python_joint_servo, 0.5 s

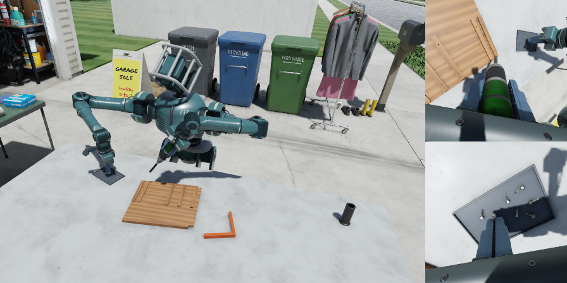R joints 113 65 -122 124 -87 74 93, 370 -266 38, 1 3 -100, -60 -80 -3, 2. L joints 114 50 -92 114 -54 68 -145, 388 77 243, 0 -57 -82, -47 -73 50, 35. Torso joints 257. Base. Camera 1360 533 930, -83 -21 -51, -27 96 4
right.servo_j([1.978, 1.129, -2.135, 2.161, -1.523, 1.289, 1.622])
right.gripper.move(0.002)
left.servo_j([1.997, 0.875, -1.602, 1.985, -0.939, 1.181, -2.526])
left.gripper.move(0.035)
torso.move(0.257)
base.move(0.000, 0.000, 0.000)

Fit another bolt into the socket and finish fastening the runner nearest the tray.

right.servo_j([1.943, 1.107, -2.046, 2.162, -1.390, 1.164, 1.031])
right.gripper.move(0.000)
left.servo_j([1.998, 0.874, -1.600, 1.982, -0.937, 1.181, -2.526])
left.gripper.move(0.000)
